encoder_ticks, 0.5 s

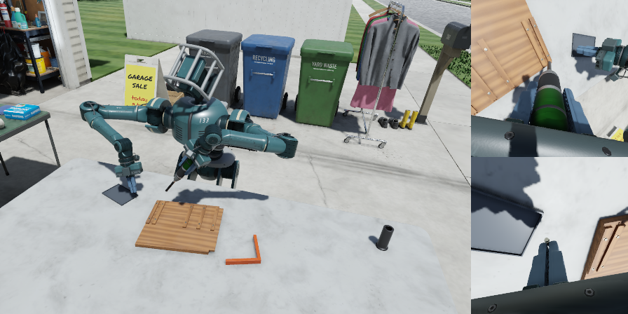R joints 106 68 -118 135 -104 55 -129, 371 -192 57, 26 28 -92, -35 92 18, 2. L joints 104 51 -83 116 -61 70 -142, 387 78 243, 0 -57 -82, -47 -73 50, 35. Torso joints 277. Base. Camera 1360 533 930, -83 -21 -51, -27 96 4
3251,2821,710,3585,864,2678,578,2,3230,2628,1106,3365,1359,2845,434,35,277,0,0,2048

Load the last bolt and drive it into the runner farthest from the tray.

3246,2702,770,3533,981,2697,1075,0,3233,2628,1109,3362,1364,2848,433,0,275,0,0,2048
